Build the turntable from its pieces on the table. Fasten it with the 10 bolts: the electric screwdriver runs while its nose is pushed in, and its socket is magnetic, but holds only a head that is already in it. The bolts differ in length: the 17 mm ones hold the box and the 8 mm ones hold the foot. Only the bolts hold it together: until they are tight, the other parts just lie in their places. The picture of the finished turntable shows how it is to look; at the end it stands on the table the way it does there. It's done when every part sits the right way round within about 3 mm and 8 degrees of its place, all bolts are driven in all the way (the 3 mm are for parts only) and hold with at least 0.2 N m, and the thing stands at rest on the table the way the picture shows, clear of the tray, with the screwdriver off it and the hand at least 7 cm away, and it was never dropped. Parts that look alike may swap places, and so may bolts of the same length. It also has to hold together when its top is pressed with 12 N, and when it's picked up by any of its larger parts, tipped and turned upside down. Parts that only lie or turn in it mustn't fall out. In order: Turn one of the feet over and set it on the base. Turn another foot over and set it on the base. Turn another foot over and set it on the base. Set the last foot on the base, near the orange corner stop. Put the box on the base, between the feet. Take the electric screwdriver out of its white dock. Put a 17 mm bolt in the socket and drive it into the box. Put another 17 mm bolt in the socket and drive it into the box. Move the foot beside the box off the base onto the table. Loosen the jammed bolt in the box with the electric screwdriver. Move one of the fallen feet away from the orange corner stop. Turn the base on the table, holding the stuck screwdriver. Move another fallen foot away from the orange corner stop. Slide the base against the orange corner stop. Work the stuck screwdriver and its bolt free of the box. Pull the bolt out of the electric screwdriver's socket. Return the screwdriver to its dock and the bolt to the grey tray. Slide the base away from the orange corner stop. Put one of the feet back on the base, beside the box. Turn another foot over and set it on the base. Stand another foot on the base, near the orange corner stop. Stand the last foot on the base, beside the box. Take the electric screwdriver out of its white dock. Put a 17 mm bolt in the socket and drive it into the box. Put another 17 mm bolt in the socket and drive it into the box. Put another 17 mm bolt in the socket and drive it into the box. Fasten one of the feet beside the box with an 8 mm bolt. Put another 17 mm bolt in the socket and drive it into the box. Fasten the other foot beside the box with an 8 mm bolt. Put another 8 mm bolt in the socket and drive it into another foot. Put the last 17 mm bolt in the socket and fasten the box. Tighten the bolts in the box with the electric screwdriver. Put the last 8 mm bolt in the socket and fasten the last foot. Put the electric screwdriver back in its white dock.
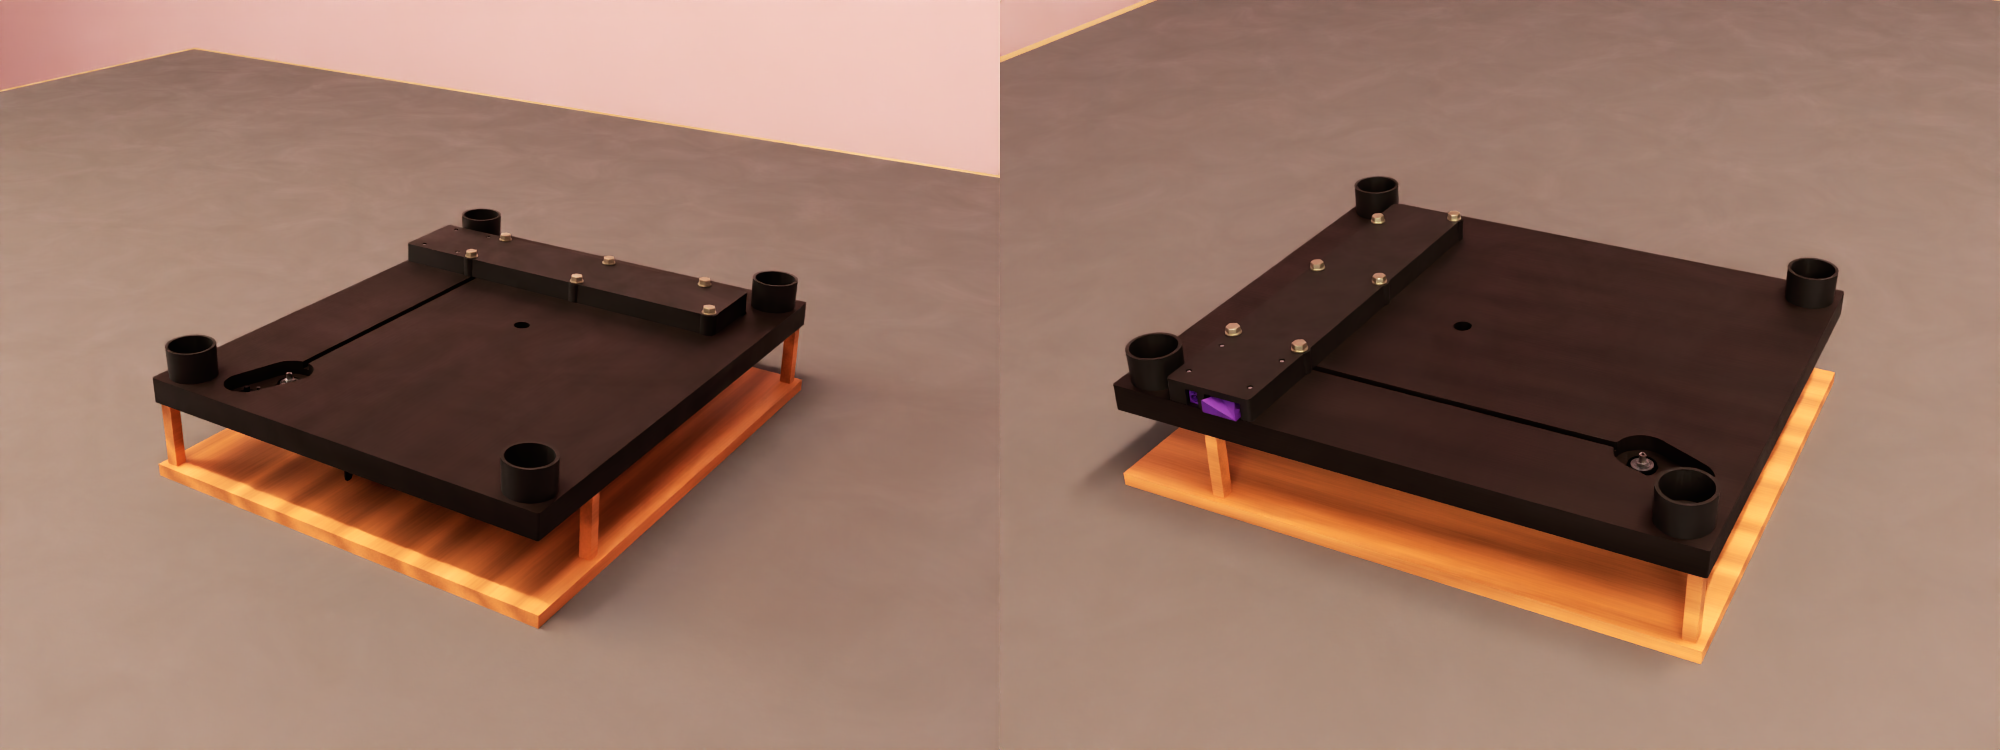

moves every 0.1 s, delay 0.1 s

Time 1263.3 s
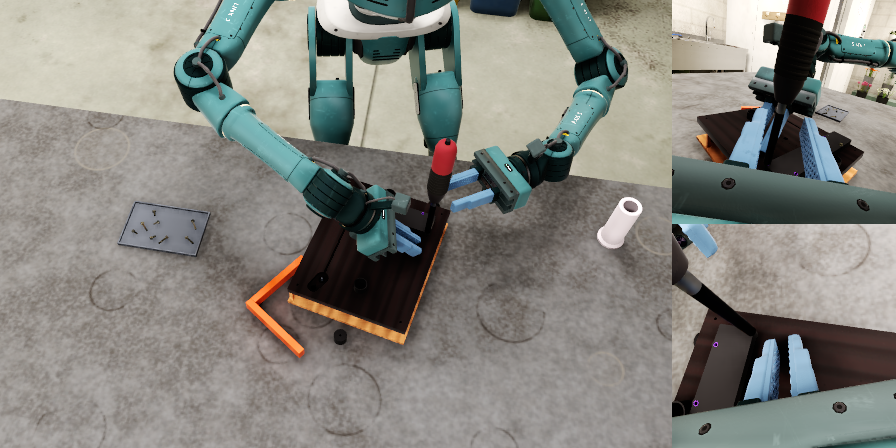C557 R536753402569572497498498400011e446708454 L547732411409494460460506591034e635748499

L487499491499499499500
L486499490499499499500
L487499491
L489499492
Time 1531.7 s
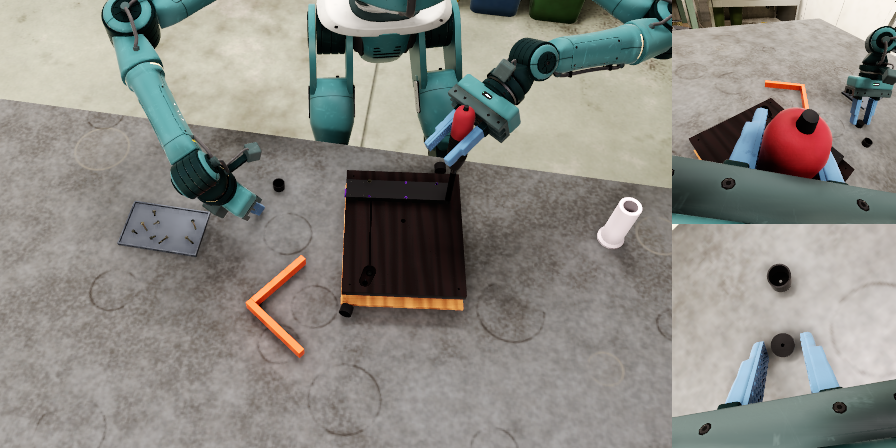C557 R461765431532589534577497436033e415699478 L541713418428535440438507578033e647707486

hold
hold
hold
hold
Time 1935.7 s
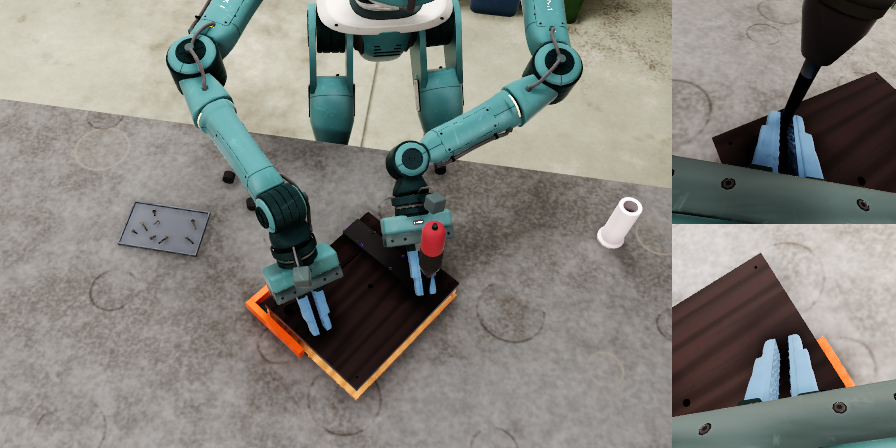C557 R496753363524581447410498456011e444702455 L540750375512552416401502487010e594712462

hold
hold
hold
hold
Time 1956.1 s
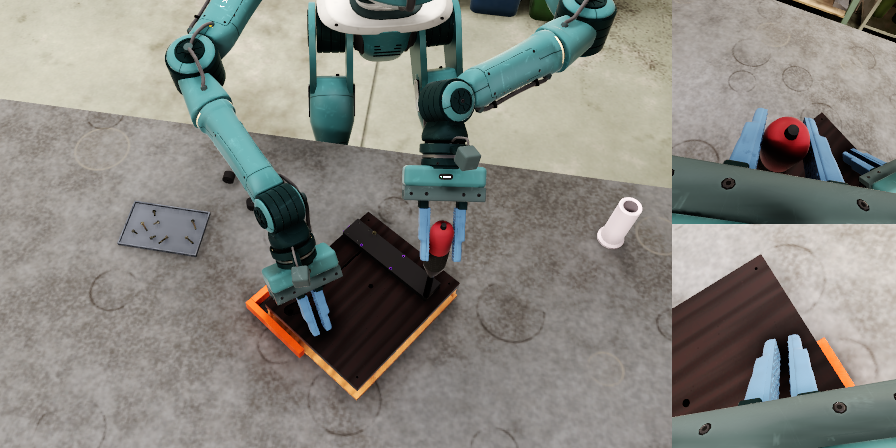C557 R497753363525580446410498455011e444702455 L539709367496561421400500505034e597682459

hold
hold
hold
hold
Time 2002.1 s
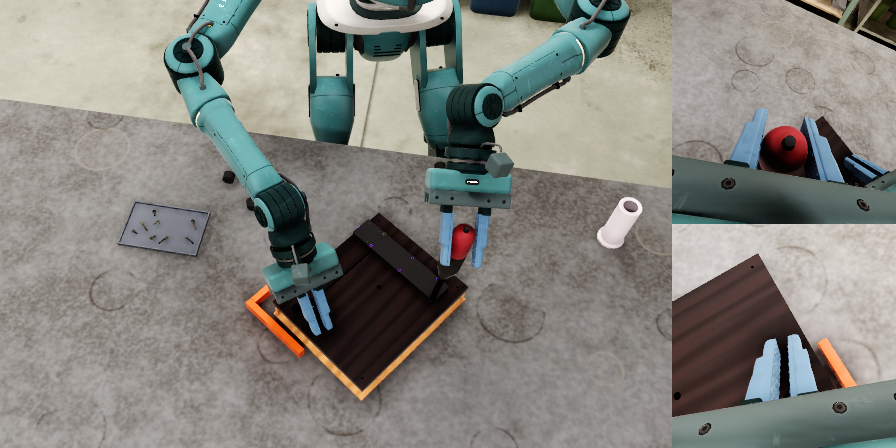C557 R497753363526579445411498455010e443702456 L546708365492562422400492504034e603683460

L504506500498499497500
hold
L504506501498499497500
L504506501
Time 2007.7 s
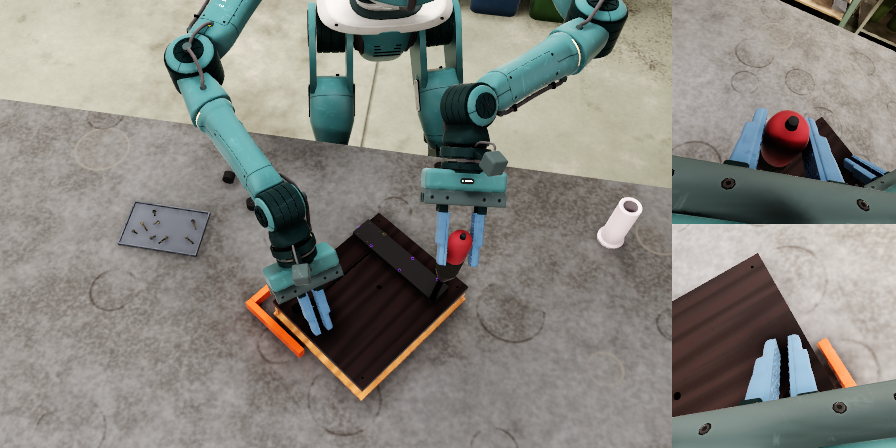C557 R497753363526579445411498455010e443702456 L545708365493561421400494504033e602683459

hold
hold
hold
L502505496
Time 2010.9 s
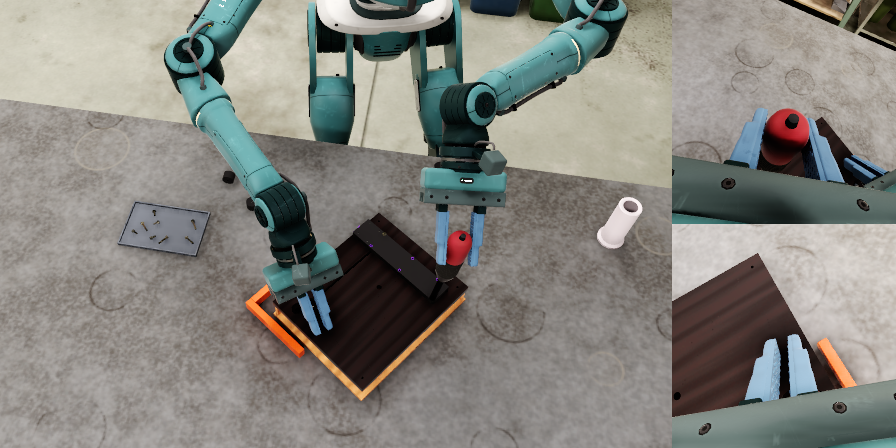C557 R497753363526579445411498455010e443702456 L545708365493561421400494504034e602683459

hold
hold
hold
R491524504
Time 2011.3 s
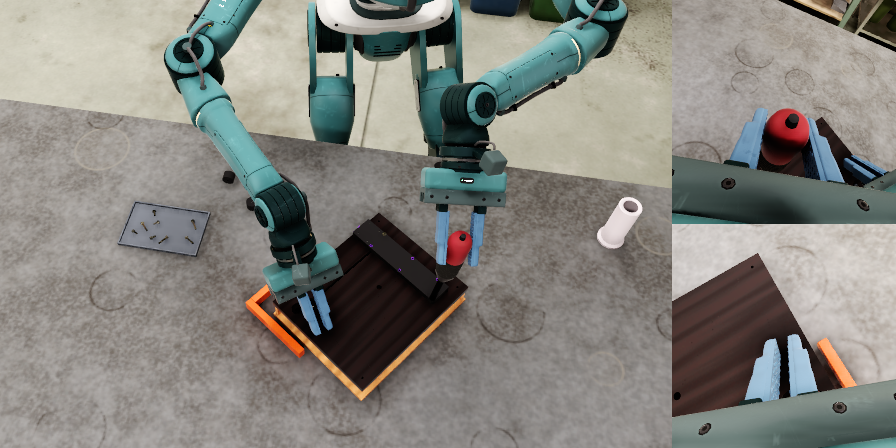C557 R497753363526579445411498455010e443702456 L545708365493562422400494504034e602683459

R493517503
R494507503
R497497501 L503504496
R500486500503500502540
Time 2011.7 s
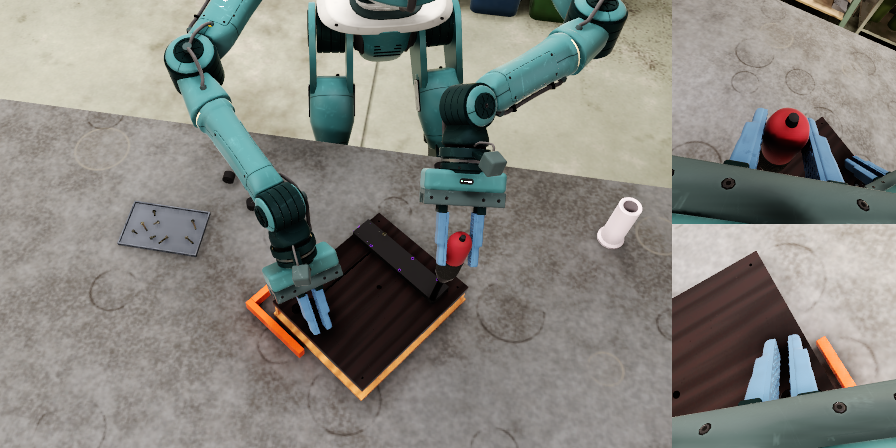C557 R496753364524581447410498456011e443701456 L545708365493562422400494504034e601683459

R511480506501496501540
R521485515500491500540
R530493524500486500532
R536497530500483500500
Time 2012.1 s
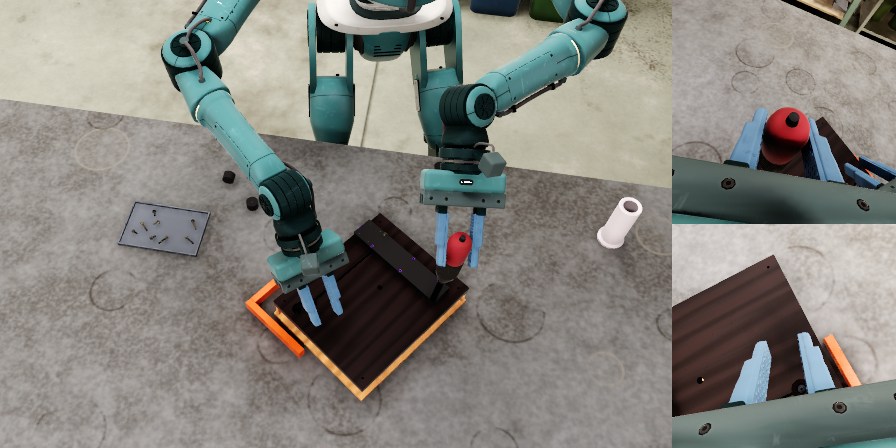C557 R502746368528582450415498447038e442699456 L545708365494562422400495504034e602683459

R531504527501485500500
R521511519501489500500
R511515510500493500500
R503516503
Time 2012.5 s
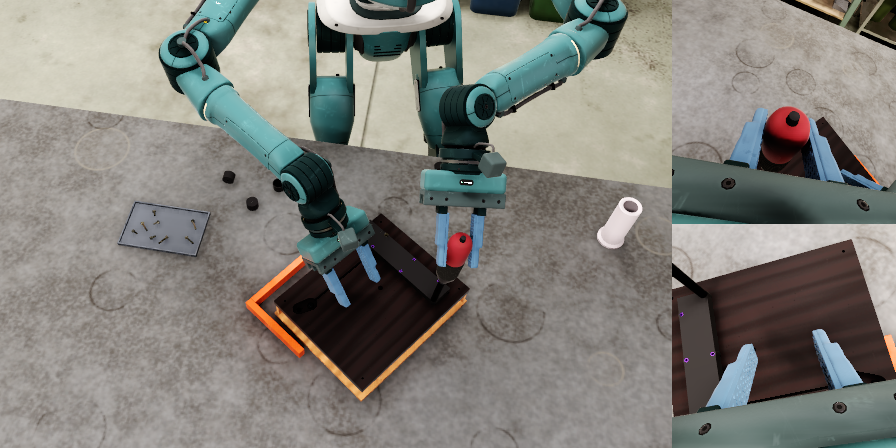C557 R513748378537582457426497433056e442700456 L545709365494562422400495504034e602683459

R500514500
R500511499
R500509499
R500509499
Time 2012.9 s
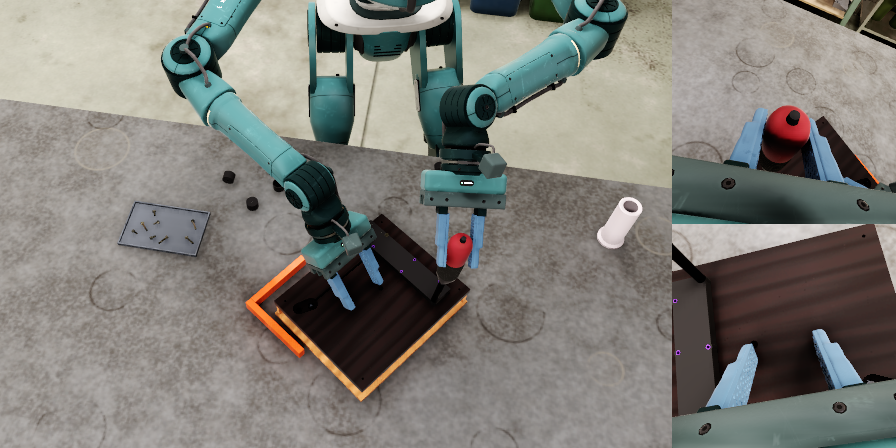C557 R514753379538582457428497431056e442703456 L545709365494562422400495504034e602683459

R500513500
R500516500
R500517500
hold
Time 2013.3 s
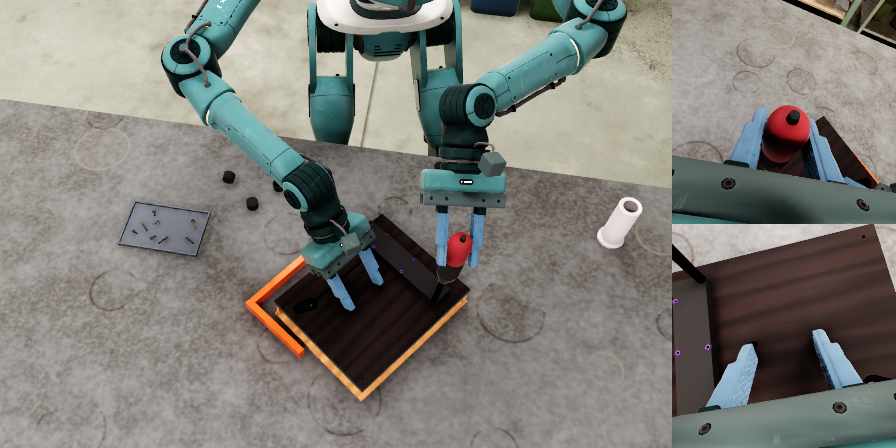C557 R514753379539581456428498431056e442703457 L545709365494562422400495504033e602683459

hold
hold
hold
L502504496
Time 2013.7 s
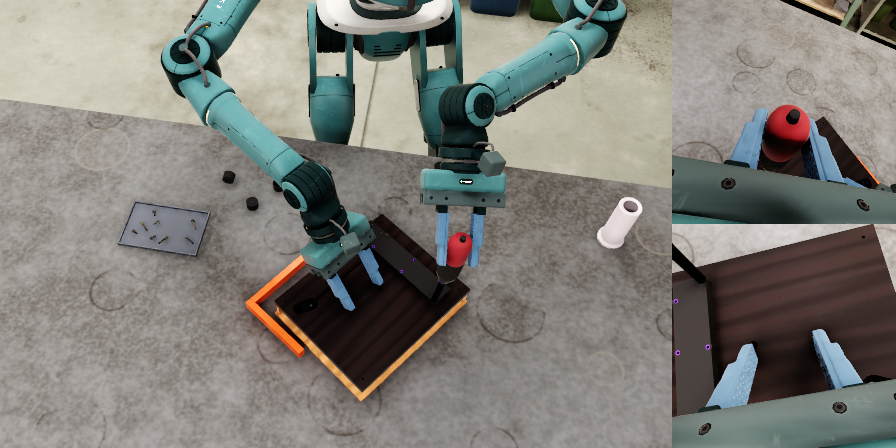C557 R514753379539581456428498431056e442703457 L545708365494562422400495504034e602683459

L502503496
hold
hold
hold
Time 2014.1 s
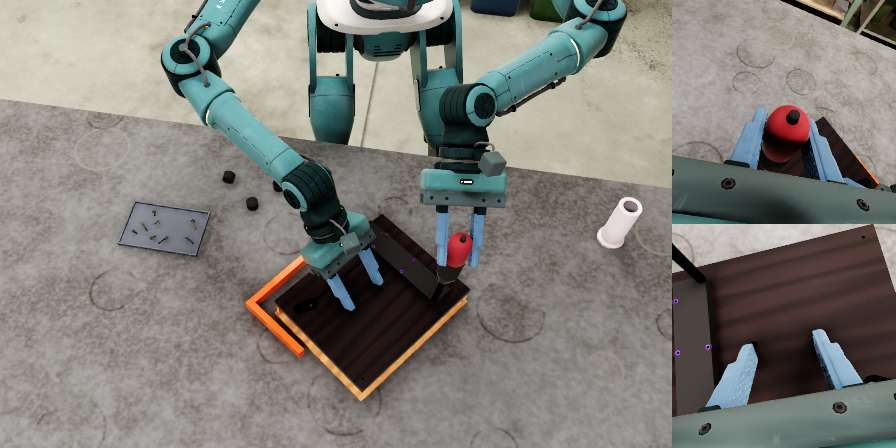C557 R514753379539581456428498431056e442703457 L545708365494562422400495504034e602683459

hold
L502504496
hold
L502503497
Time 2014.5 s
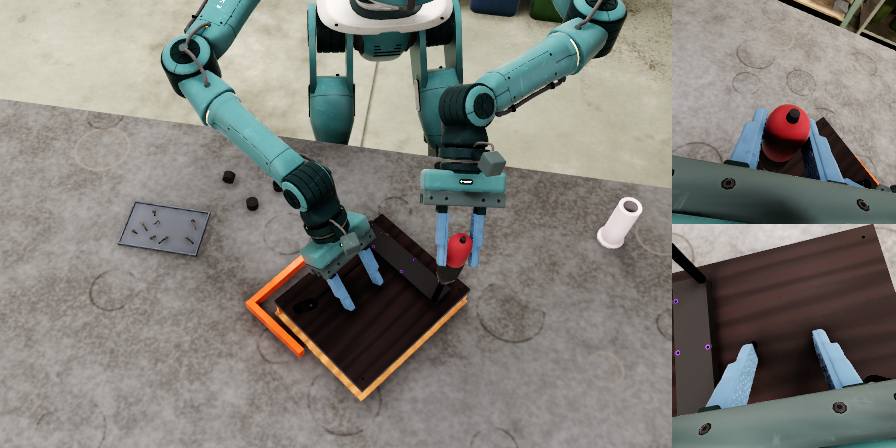C557 R514753379539581456428498431056e442703457 L545708365494561421400495504034e601683459

hold
hold
hold
hold
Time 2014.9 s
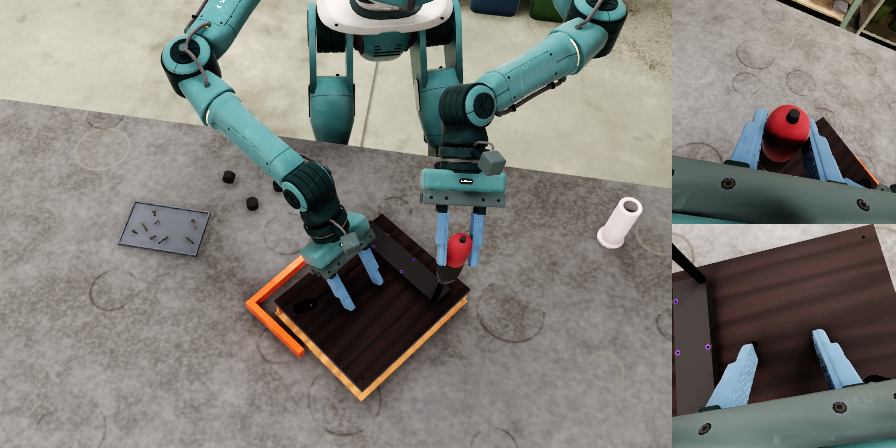C557 R514753379539581456428498431056e442703457 L545708365494561421400495504034e602683459

L502505496
L502504496
hold
hold
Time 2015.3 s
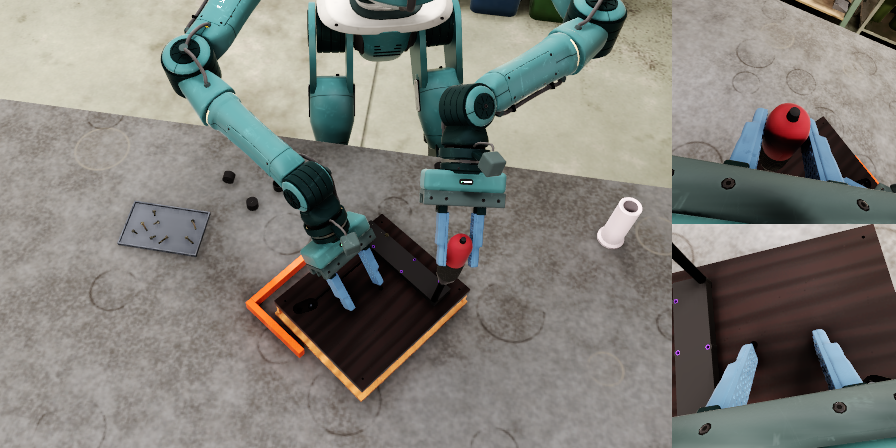C557 R514753379539581456428498431056e442703457 L545708365494562421400495504034e602683459

hold
hold
hold
hold
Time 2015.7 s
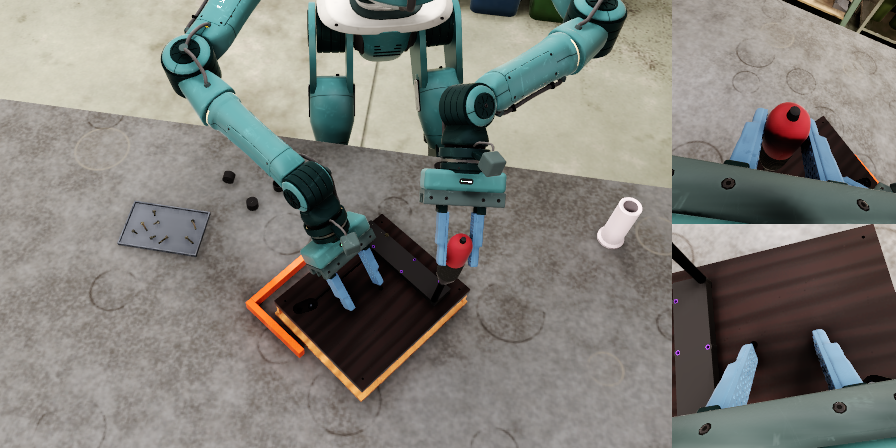C557 R514753379539581456428498431056e442703457 L545709365494562422400495504034e602683459

hold
hold
hold
hold
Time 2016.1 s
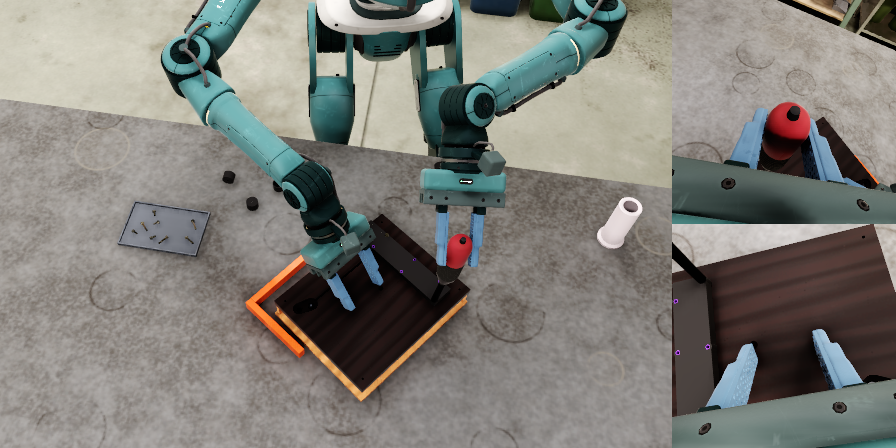C557 R514753379539581456428498431056e442703457 L545708365494562421400495504034e602683459

hold
hold
hold
hold
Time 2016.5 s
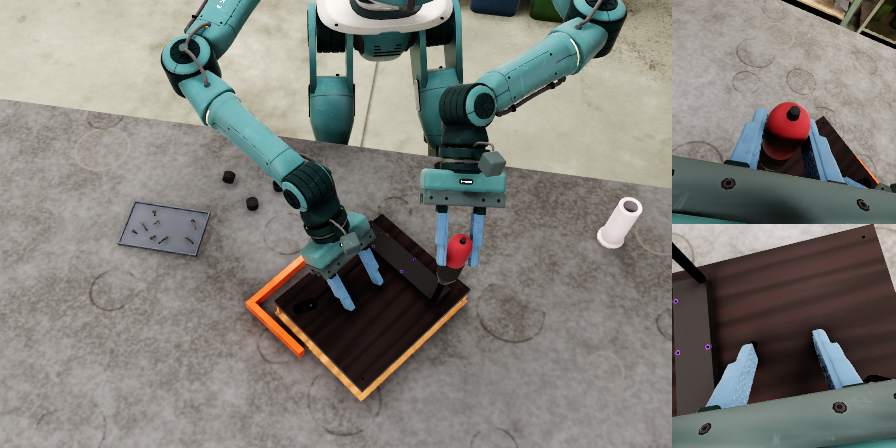C557 R514753379539581456428498431056e442703457 L545708365494562421400495504034e602683459

hold
hold
hold
L502504496
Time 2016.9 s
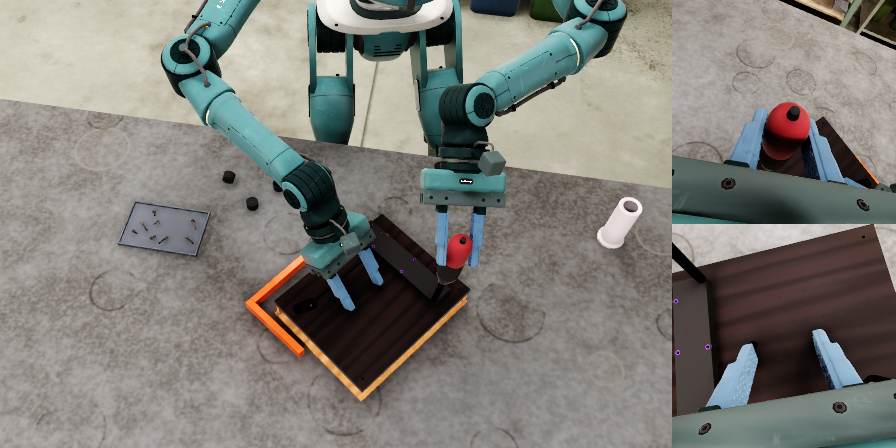C557 R514753379539581456428498431056e442703457 L545708365494562421400495504034e602683459

hold
hold
L502503496
hold
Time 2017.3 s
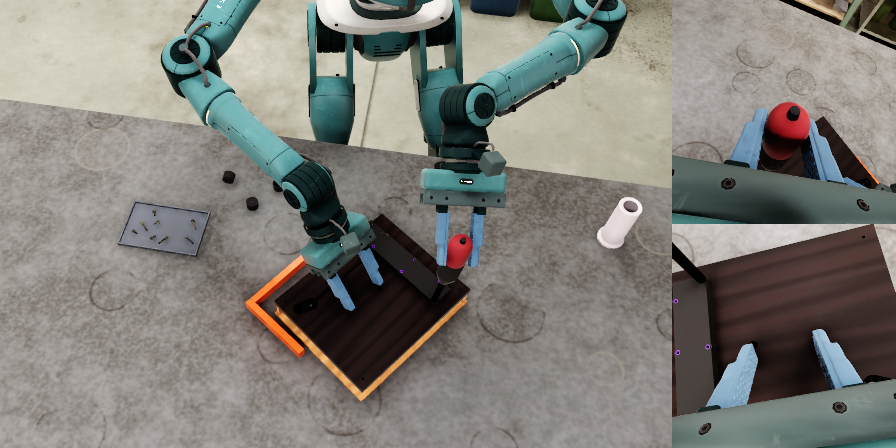C557 R514753379539581456428498431056e442703457 L545708365494562422400495504034e602683459

hold
hold
L502504496
hold
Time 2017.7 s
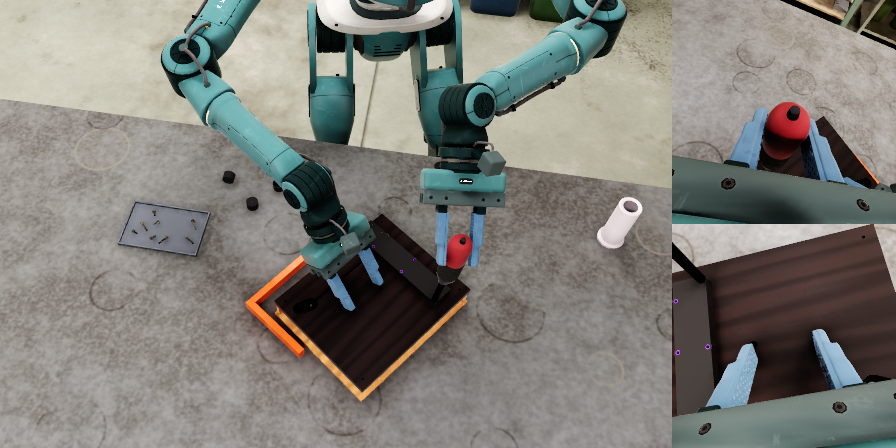C557 R514753379539581456428498431056e442703457 L545708365494562422400495504034e602683459

hold
hold
hold
hold
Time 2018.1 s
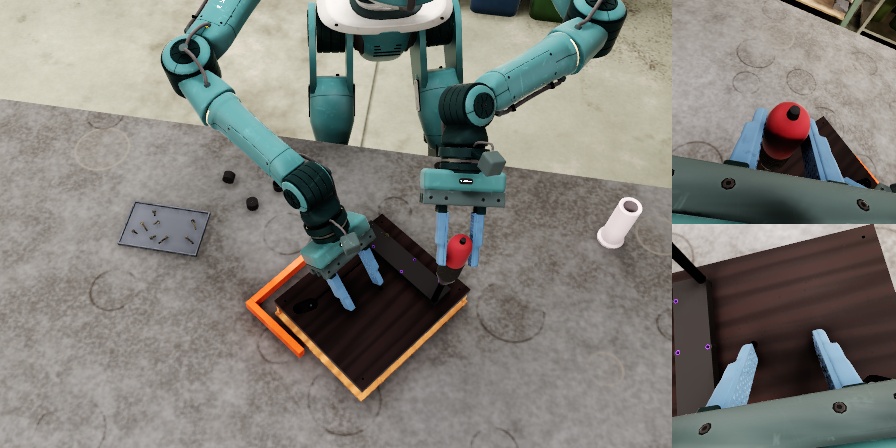C557 R514753379539581456428498431056e442703457 L545708365494561421400495504034e602683459

hold
hold
hold
hold
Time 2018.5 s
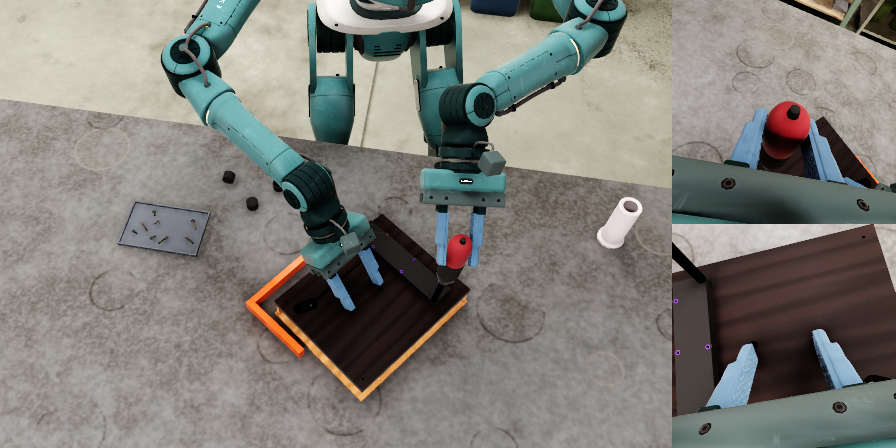C557 R514753379539581456428498431056e442703457 L545708365494562422400495504034e602683459

L502503496
hold
hold
hold
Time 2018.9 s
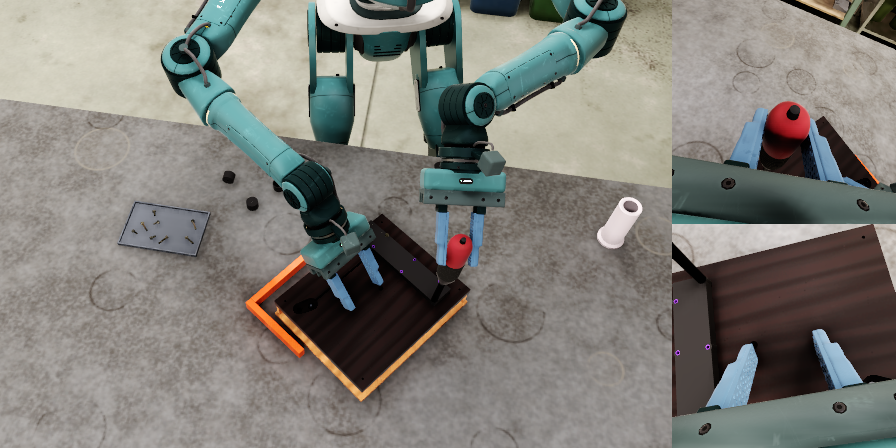C557 R514753379539581456428498431056e442703457 L545708365494561421400495504034e602683459

hold
L502505496
L502504496
L502503496
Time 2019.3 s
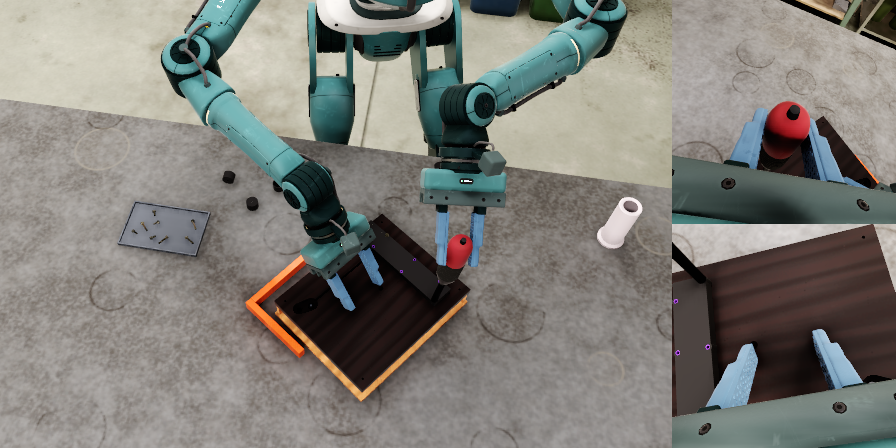C557 R514753379539581456428498431056e442703457 L545709365494562422400495504034e602683459

hold
hold
L502505496
L502504496
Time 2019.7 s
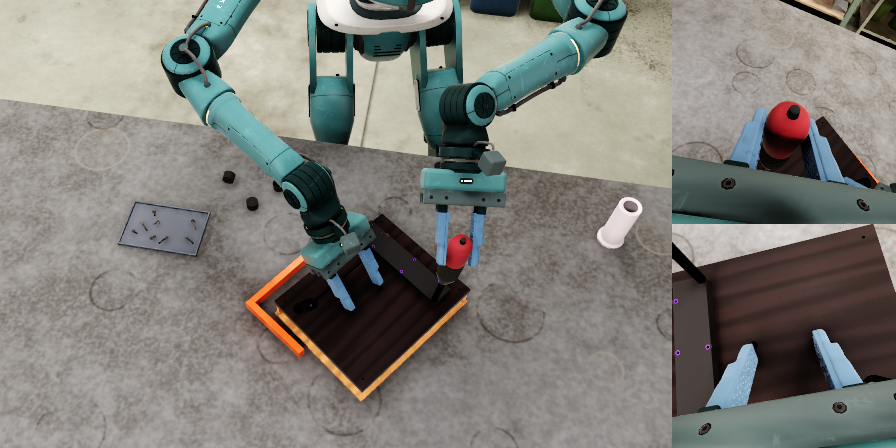C557 R514753379539581456428498431056e442703457 L545708365494562421400495504033e602683459

hold
hold
L502504495
hold
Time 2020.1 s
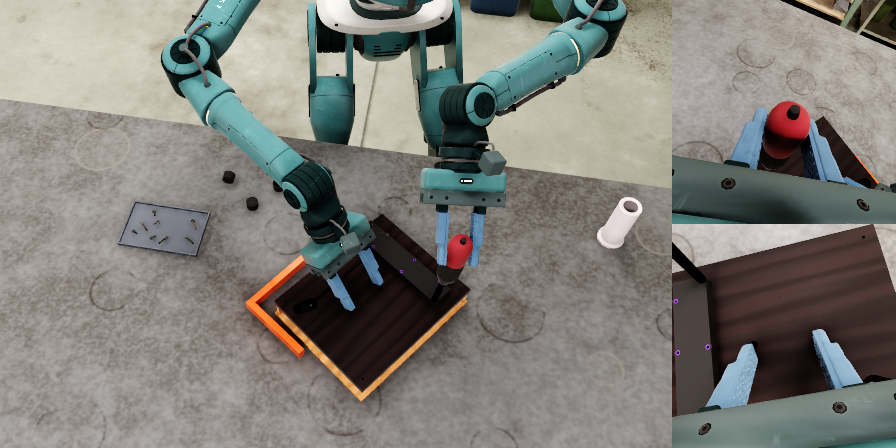C557 R514753379539581456428498431056e442703457 L545708365494562421400495503033e602683459

L502504496
hold
hold
hold
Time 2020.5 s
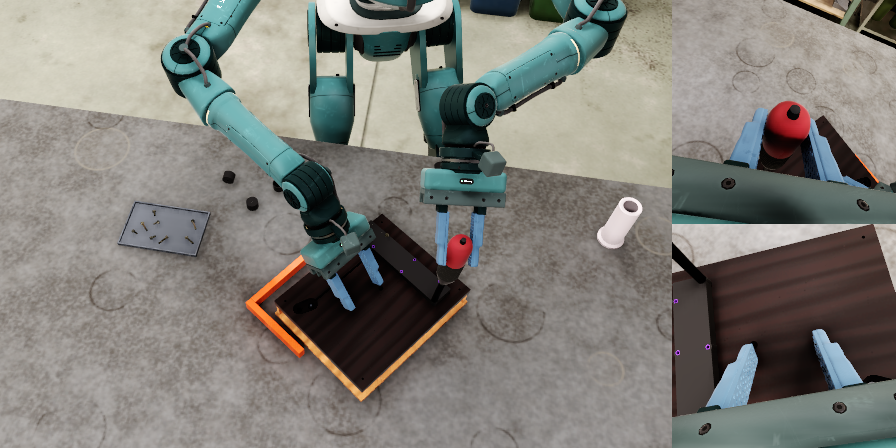C557 R514753379539581456428498431056e442703457 L545708365494562422400495504034e601683459

hold
hold
hold
L502503497500502499500
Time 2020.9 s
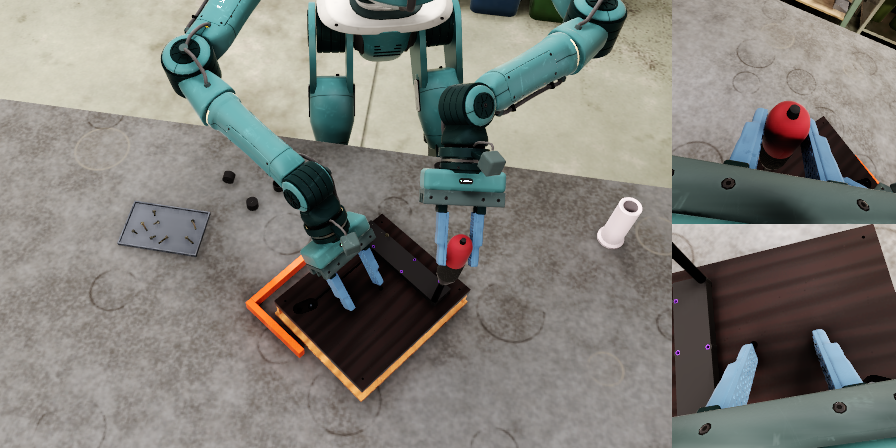C557 R514753379539581456428498431056e442703457 L545708365494561421400495504034e602683459

L500503499501506499500
L499503500502508499500
L497503501502509498500
L497503501502507499500
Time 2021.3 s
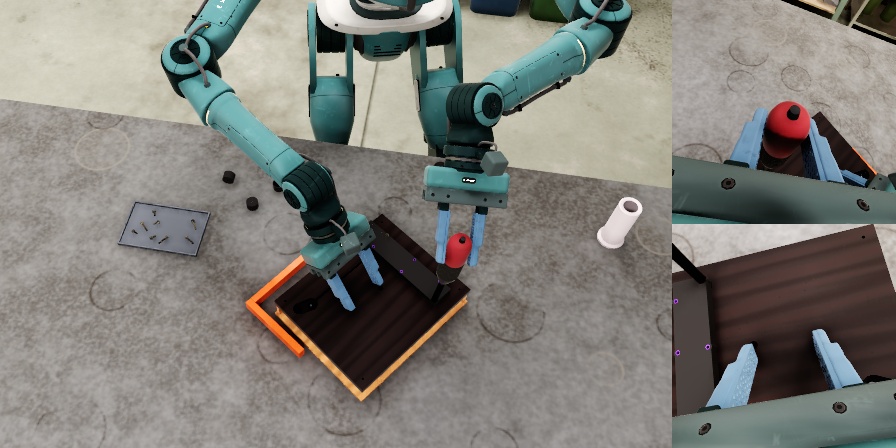C557 R514753379539581456428498431056e442703457 L544708366487563423401495513034e605683460

L499502500501504499517
L500503498
L499503498
hold
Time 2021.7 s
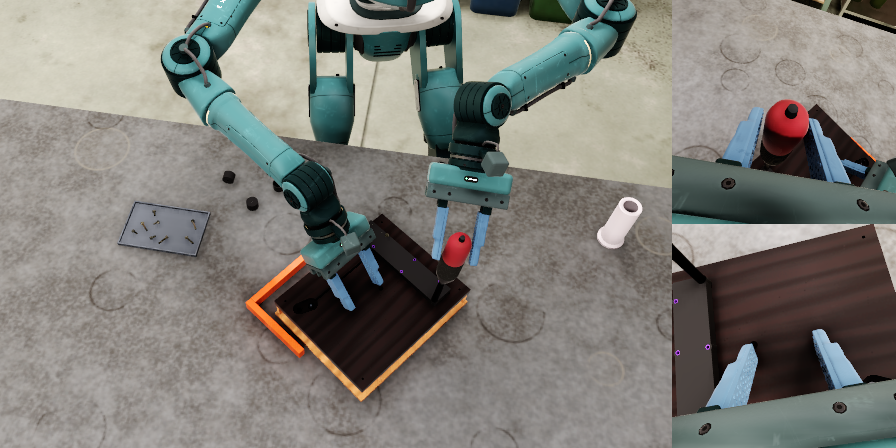C557 R514753379539581456428498431056e442703457 L544708366484564425402496518046e605683460

hold
hold
hold
L499503496
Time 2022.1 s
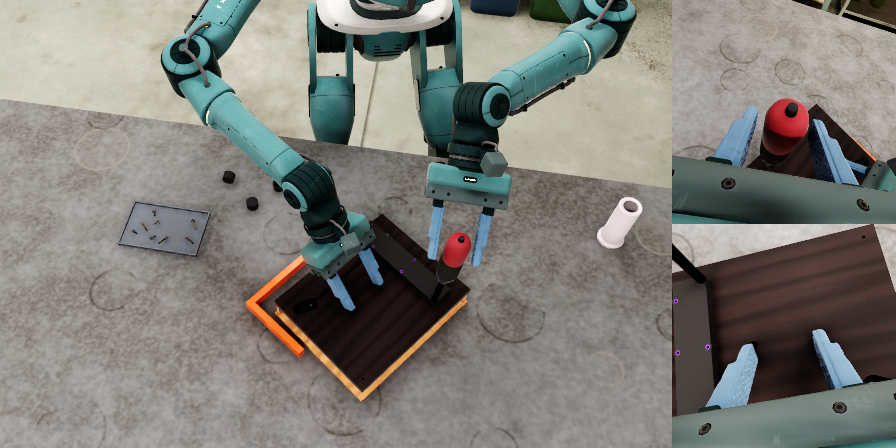C557 R514753379539581456428498431056e442703457 L543709366484564425402496518051e605683460

L499505492
L498506489
L499506488
L499505491
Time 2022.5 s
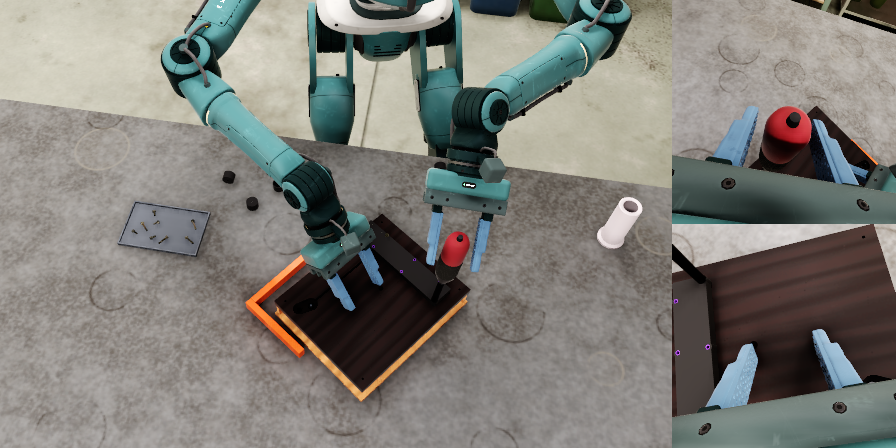C557 R514753379539581456428498431056e442703457 L543710364483564425402496518051e602684459

hold
hold
L501502498500500500460
hold
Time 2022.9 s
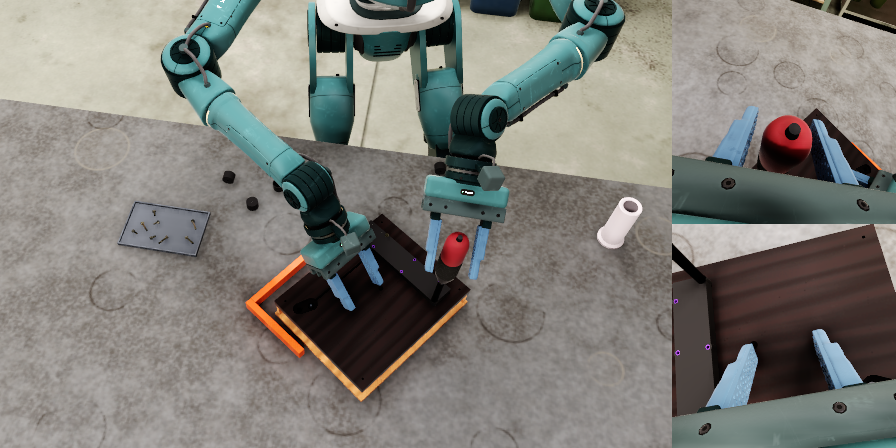C557 R514753379539581456428498431056e442703457 L543710362483564425402496518051e601684459

hold
hold
hold
hold
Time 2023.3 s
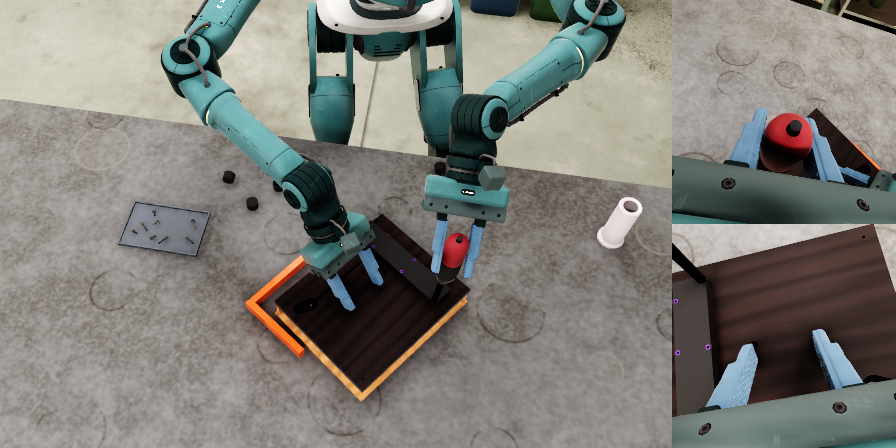C557 R514753379539581456428498431056e442703457 L543710363483564425402496518034e601684459

hold
hold
L500501497
hold
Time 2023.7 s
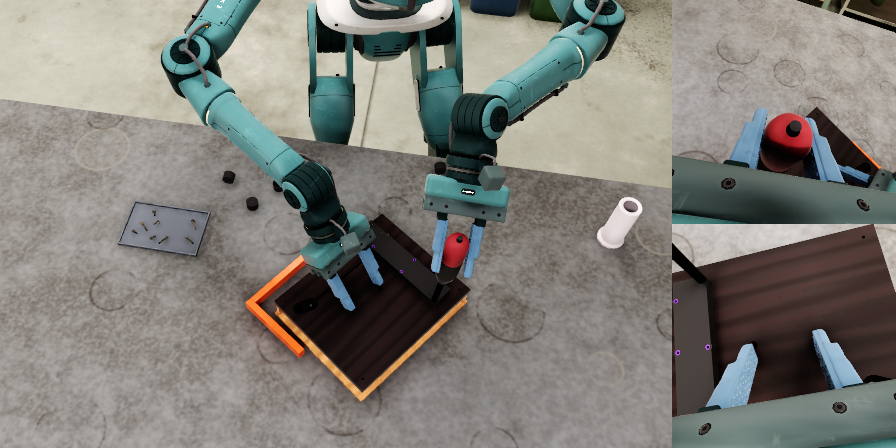C557 R514753379539581456428498431056e442703457 L543710363483565426402496518034e601684459

hold
hold
hold
hold
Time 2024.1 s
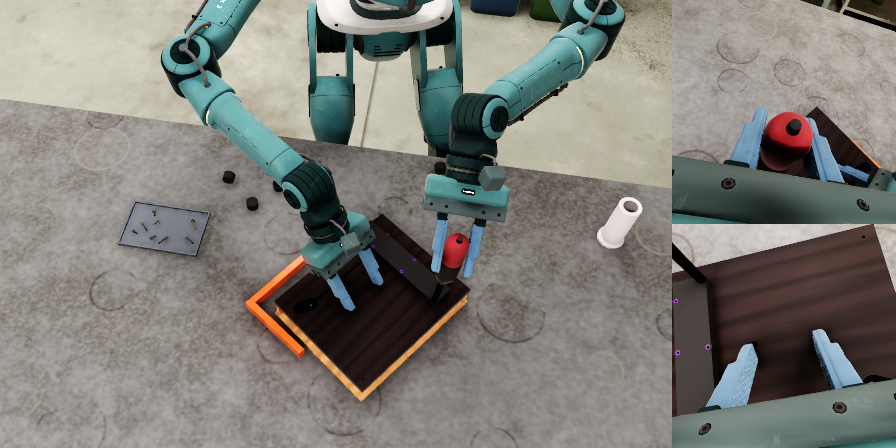C557 R514753379539581456428498431056e442703457 L543710363483565426402496518034e601684459

hold
hold
hold
hold
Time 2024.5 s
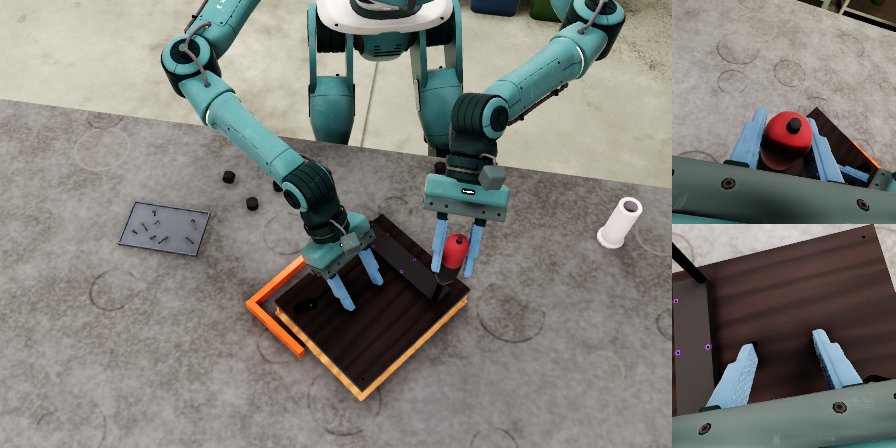C557 R514753379539581456428498431056e442703457 L543710363483565425402496518034e601684459

hold
hold
hold
hold
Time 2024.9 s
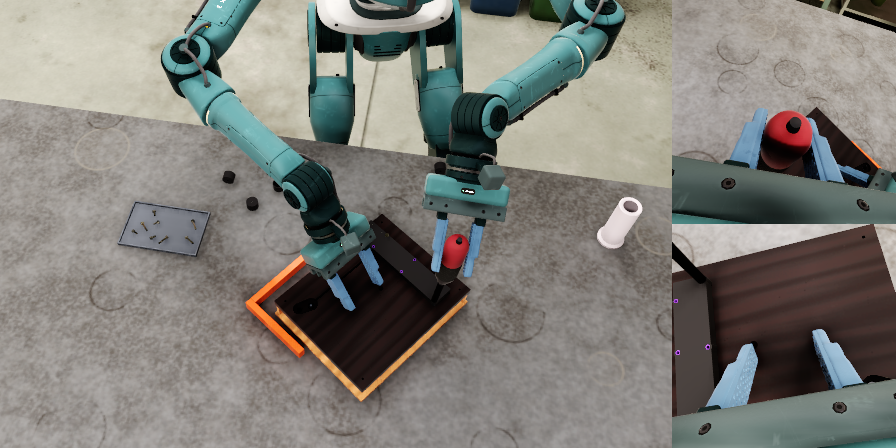C557 R514753379539581456428498431056e442703457 L543710363483564425402496518034e601684459

hold
hold
hold
hold
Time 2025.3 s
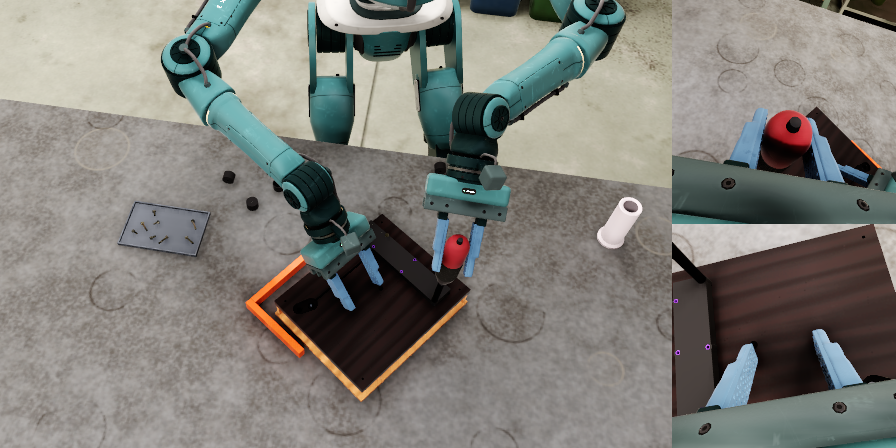C557 R514753379539581456428498431056e442703457 L543710363483565426402496518034e601684459

hold
hold
hold
hold
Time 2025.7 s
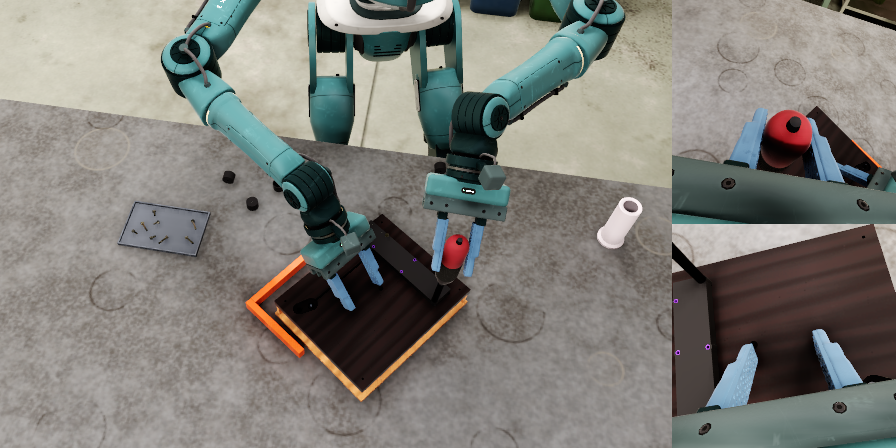C557 R514753379539581456428498431056e442703457 L543710363483565426402496518034e601684459

hold
L501503496
R500518500 L502503498499499501500
L505503499
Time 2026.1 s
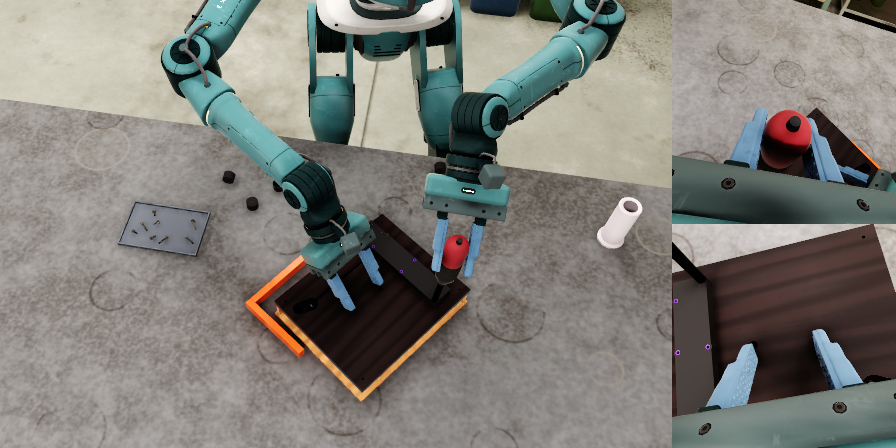C557 R514753379539581456428498431056e442703457 L543710363484564425402496518034e602684459

L505503499500500501500
R500519500 L506503500e508498502
Re504503498 L507503500499500500500
L508503499500499500500
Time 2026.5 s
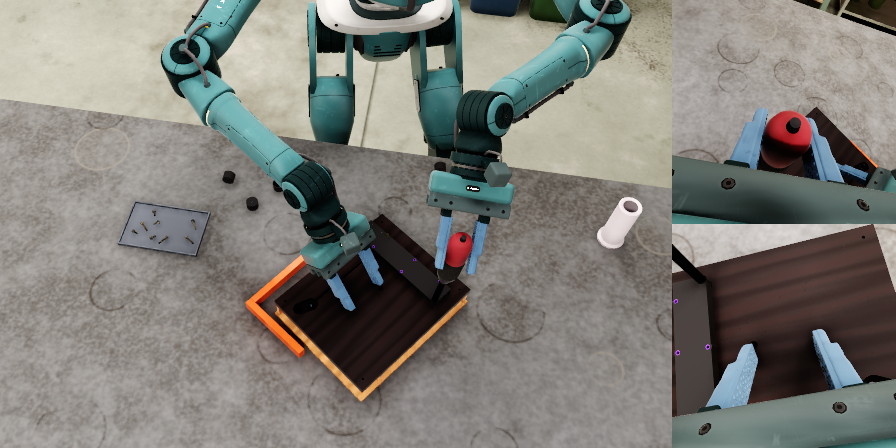C557 R514753379540581456428498431056e442703457 L544710364482564425402493518034e605684460

L507503498499499500500
L506503498
hold
L505503497
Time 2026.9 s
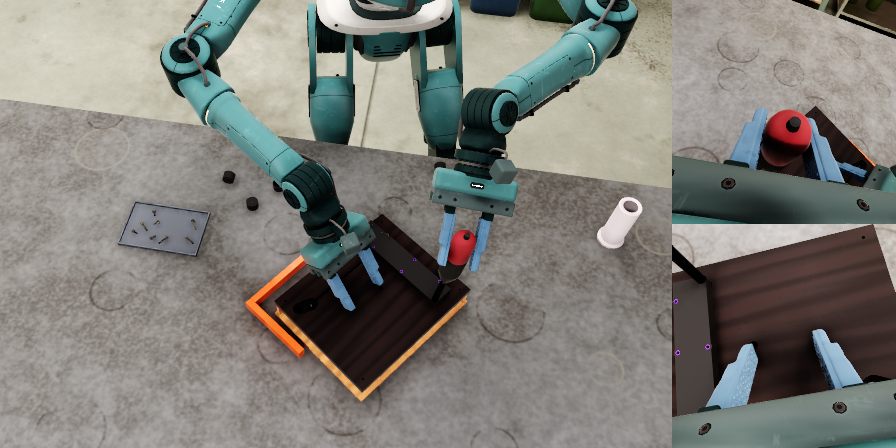C557 R514753379540581456428498431056e442703456 L545710365481563425402492518034e606684460

L506503497
L506503498
L505503497498500499500
L505504497
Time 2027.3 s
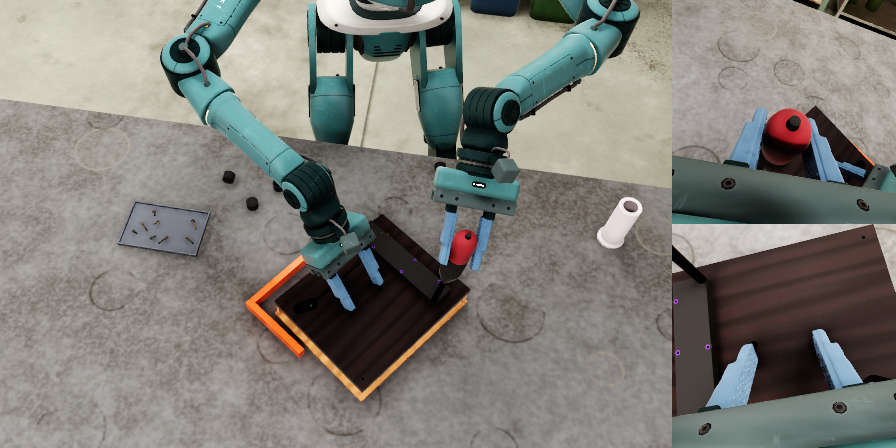C557 R514753379540581456428498431056e442703456 L545710365480563425402491518034e608684461

L504503497
L504504497
L504504497499499498500
L505504497
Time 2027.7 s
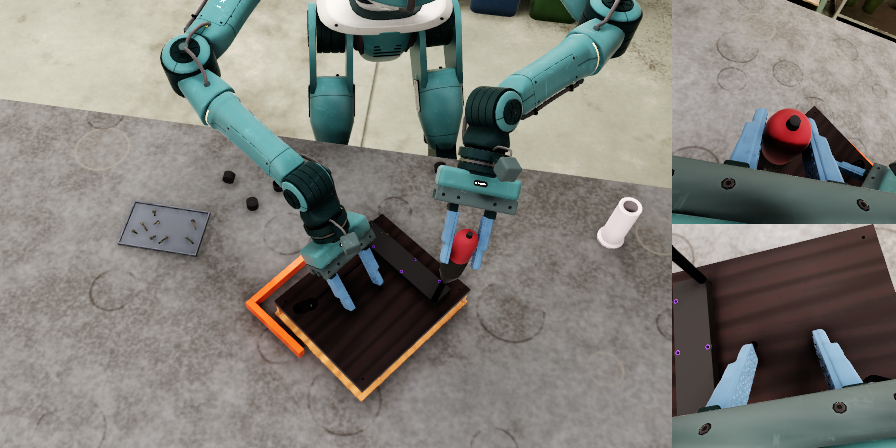C557 R514753379540581456428498431056e442703456 L546709366480562425402490518033e608684461

hold
L504505497498500498500
L504504498
hold
